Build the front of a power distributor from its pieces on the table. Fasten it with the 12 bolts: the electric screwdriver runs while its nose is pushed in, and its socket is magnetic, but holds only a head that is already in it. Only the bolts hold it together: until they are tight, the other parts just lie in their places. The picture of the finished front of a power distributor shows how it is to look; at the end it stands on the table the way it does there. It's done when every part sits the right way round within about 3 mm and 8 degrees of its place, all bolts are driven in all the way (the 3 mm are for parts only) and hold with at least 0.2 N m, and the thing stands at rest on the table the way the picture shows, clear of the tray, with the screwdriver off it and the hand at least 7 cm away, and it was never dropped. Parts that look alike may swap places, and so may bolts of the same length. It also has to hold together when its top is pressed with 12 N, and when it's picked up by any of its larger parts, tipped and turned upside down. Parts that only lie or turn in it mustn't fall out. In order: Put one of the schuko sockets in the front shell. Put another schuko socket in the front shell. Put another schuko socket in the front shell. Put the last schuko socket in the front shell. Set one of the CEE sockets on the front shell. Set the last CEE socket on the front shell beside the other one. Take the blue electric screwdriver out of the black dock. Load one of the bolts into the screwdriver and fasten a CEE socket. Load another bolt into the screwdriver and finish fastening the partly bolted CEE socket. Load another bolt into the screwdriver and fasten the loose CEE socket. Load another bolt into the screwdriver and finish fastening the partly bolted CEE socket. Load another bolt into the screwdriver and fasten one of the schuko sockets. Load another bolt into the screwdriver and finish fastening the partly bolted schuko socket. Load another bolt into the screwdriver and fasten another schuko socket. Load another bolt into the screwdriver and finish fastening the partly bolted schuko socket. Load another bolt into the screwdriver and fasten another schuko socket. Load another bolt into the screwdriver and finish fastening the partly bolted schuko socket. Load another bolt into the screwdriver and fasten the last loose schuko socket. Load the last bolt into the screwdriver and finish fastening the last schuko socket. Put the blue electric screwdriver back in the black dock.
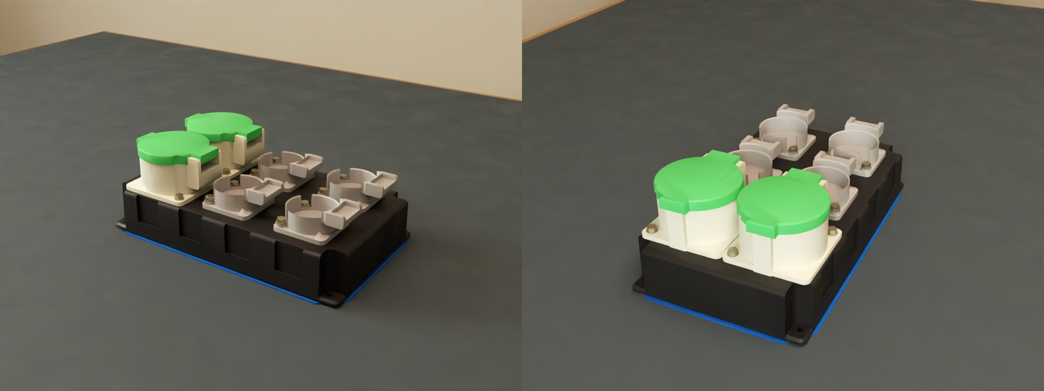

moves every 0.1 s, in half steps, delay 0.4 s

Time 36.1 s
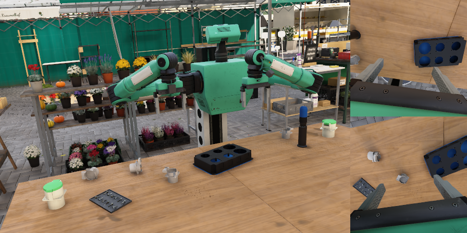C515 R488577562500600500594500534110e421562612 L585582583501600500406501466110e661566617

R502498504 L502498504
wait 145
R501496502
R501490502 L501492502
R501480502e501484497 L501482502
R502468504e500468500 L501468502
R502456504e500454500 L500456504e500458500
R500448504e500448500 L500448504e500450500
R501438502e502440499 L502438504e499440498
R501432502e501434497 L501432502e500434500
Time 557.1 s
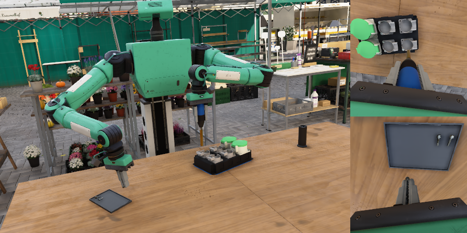C515 R441637510517598504412514545003e361569567 L519592570500600499406500466036e598553615

R547482536476442456500 L432458446
R546484534473444455500 L437462448
R544484535470446455500 L442468452
R544482535465448453500 L457482467
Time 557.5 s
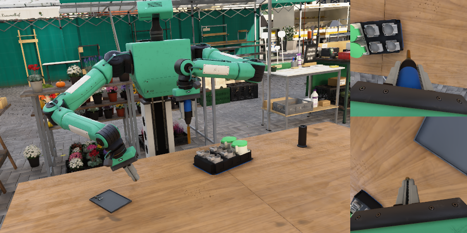C515 R451634517542590511409542500003e358571571 L504584558500600500406500466036e584544601

R544480535462452452500 L474496482
R546478534459456452500 L493506495
R544478535457458451500 L500510500
R544480535454462450500
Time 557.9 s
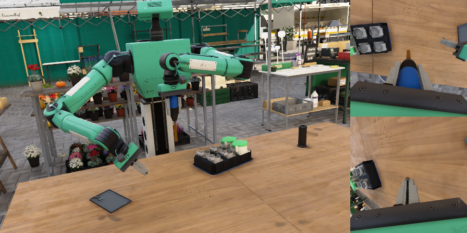C515 R460630524563576517435563457003e356575575 L490577546500600500406500466036e569538592

R543480536451466449500
R545478537450470450500
R547476540449474448500
R551476543449480448500
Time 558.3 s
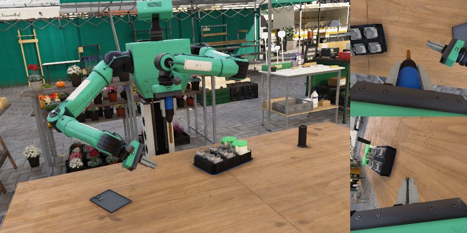C515 R469626530580556521477561424003e357583581 L486578544500600499406500466036e565538591

R549474544452484454500
R536468533464490467500
R522464520479494482500
R510476510
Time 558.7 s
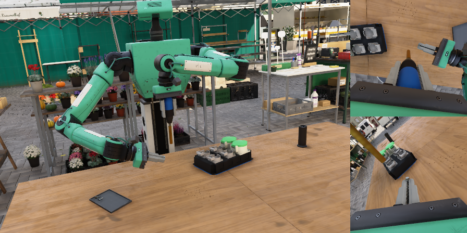C515 R479622537591533524514531406003e362594588 L486578544500600499406500466036e565539591

hold
R501498502
R501498502499500498500
hold
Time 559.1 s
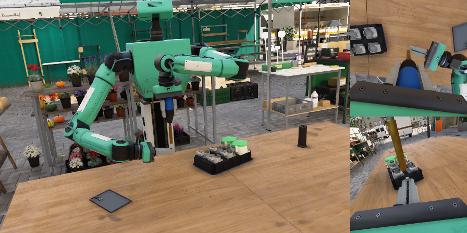C515 R486616544595516525526501403003e367602595 L486578544500600499406500466036e565539591

R500498504500500500500
hold
hold
hold
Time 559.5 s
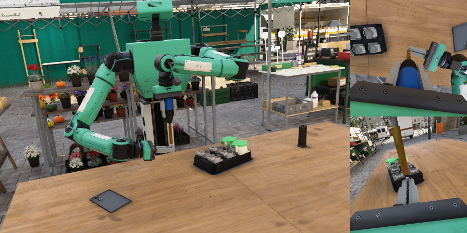C515 R487615544595515526526500403003e367603594 L486578544500600499406500466036e565539591

R501498502
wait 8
L502500504
L502504504
L502508504
L504508503
L504508503
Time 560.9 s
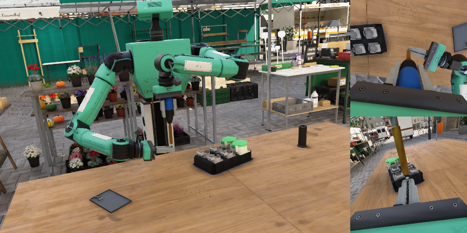C515 R486615544595515526526500403003e367603595 L486578544500600499406500466036e565539591

L502506504
L499506503
L499508503
L501508502
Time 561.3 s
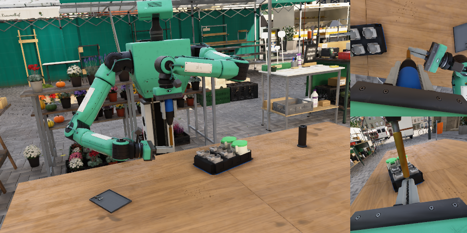C515 R486615544595515526526500403003e367603595 L487580544500600499406500466036e565540591

L502506504
hold
L500504504
L499504503499500498500
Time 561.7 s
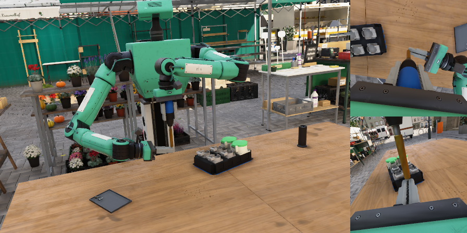C515 R486616544595516526526500403003e367602595 L487582544500600499406500466036e565541591

Le496496497
L501504502
hold
L502504504
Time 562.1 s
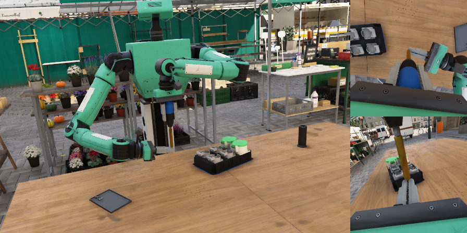C515 R487616544595516526526500403002e367602595 L487582544500600499406500466036e565541591

hold
L502502504
L502500504
L501498502
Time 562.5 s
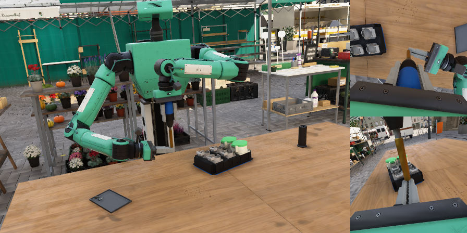C515 R486616544595516526526500403002e367603594 L486582543501600499406501466036e565540591

hold
hold
hold
hold
hold
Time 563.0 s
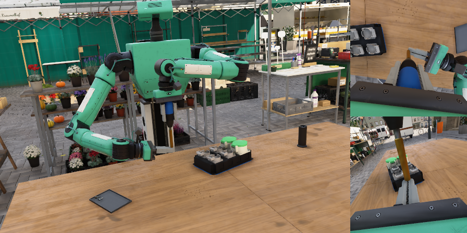C515 R487616544595516526526500403002e367603594 L486582544501600499406500466036e565540591

hold
hold
hold
L502500504
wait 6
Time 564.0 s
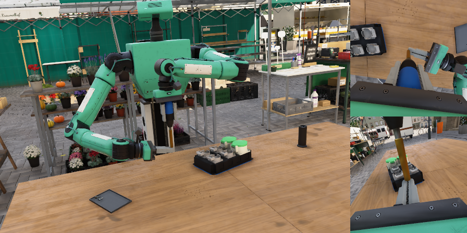C515 R487615544595515526526500403002e367603594 L486582544501600499406500466036e565540591

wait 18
R501496502500500500514
R501496502500500500511
hold
hold
R497498504 L501494502
R487496501 L502480504
R469496494504500503500 L503464505
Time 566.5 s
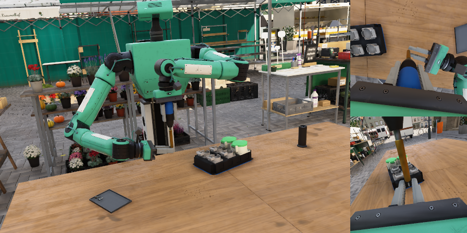C515 R487615544595515526526500403013e367603594 L486583543501600499406500466036e565540591

R452502483516504516500 L515450510
R441510476532510533500 L529444520e530456509
R436514471542514543500e453438469 L556450531e557446521
R438516470547518547496 L576460542
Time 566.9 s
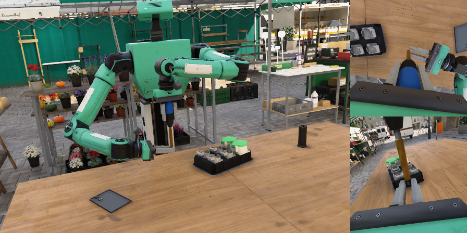C515 R485615543595515526526500403013e366602595 L487581543500600499406500466036e565540591

R442520470548522549500 L590478551
R442514470546526550500 L590484551e583496548
R443516475546530550500e475442471 L591500553
R445516475543534549500 L588512552
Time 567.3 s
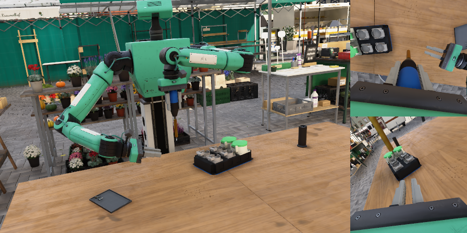C515 R472618538592531525516529405010e358593591 L494571548501600499406500466036e572532593

R447514474541538548500 L582532549
R449518478538540548500 L573558542
R449514473535544547500 L559572532
R449514473532546546500 L544580526
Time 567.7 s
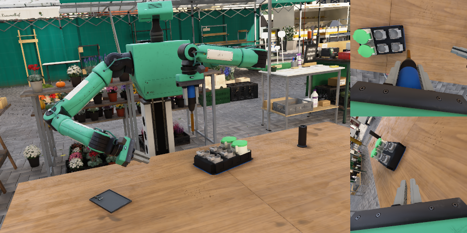C515 R460621532581554522482558421008e350581585 L513570558500600499406500466036e590531603

R447512474530550545500 L529576520499500498500
R445510475527552545500 L520564516
R445510475523554542500 L510548510
R445512475521556541500 L505536504
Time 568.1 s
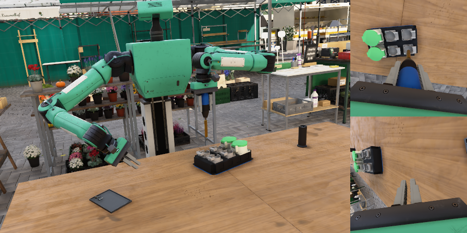C515 R449625526565574518441563449008e347571581 L527583565501600499406500466036e603537615

R444512474516558541500 L501516502
R443512472513560541500
R439512472511560540500
R436510471505562538500
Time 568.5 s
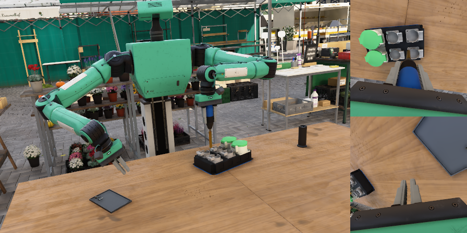C515 R438628520545588512412546488008e347565578 L530596568501600499406501466036e606544620

R434512468502562537500 L501496502
R433514466499558535500
R446520473497544527500
R464522484495528516500
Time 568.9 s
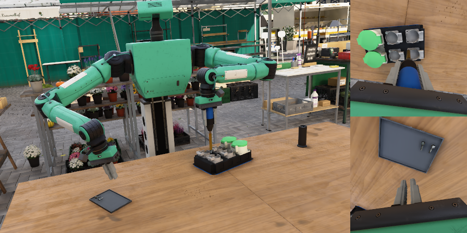C515 R425631514522597506407519531008e347563575 L530597568501600499406501466036e606546621

R481522495498514508500
R494518501
R502510504
hold
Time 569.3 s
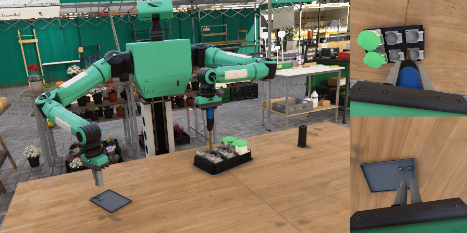C515 R413635508502600501423501563008e349562574 L530597567501600499406501466036e606546621

hold
hold
hold
hold
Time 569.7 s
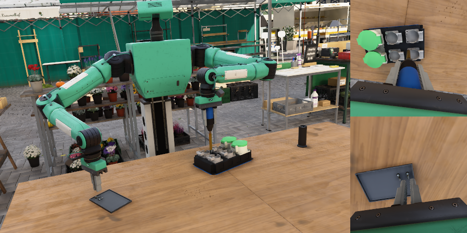C515 R412638507500600501425499566008e350563574 L530597567501600499406501466036e606546621

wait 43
R501498502
R501504502 L499500503
R503512501 L497504504
R504518503 L497508504
R504518503 L500508504
R503514501 L500508504
R503510501 L502506504
R502510504 L501506502
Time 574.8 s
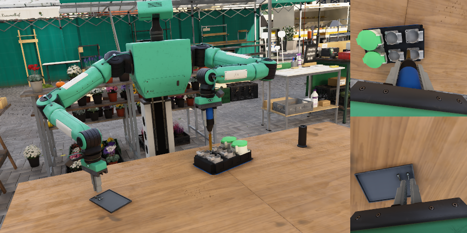C515 R412640507500600501425499566008e350564574 L530598567501600499406501466036e606546620

R502510504
R501506502 L501498502
R502500499 L502496504
R502500499
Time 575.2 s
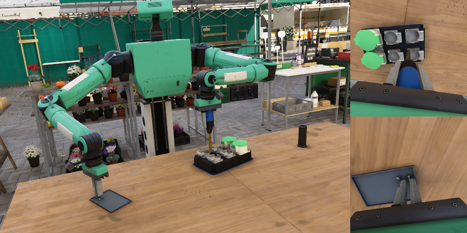C515 R412643507500600501425499566008e351566573 L529600568502600498406501466036e606547621

R503500501 L500496504
L498496505
R501500502 L497496504
R501502502
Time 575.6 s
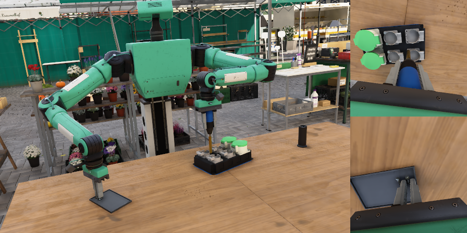C515 R412645507500600501425499566008e352567573 L530601568501600499406501466036e606548621

R499504503 L500496500501500502500
hold
R499500503499500498492 L503496501
hold
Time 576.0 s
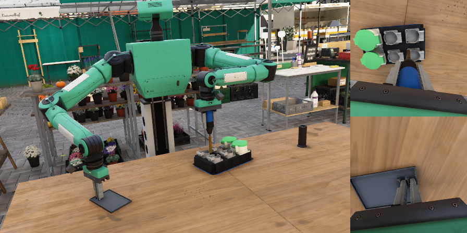C515 R413646506500600501425499566008e352567573 L529601568502600498406501466036e606548621

hold
L499496503
hold
hold
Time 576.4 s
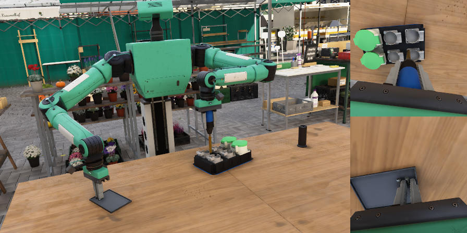C515 R413646506500600500425500566003e352567573 L530601568501600499406501466036e606548621

hold
hold
hold
L500500504
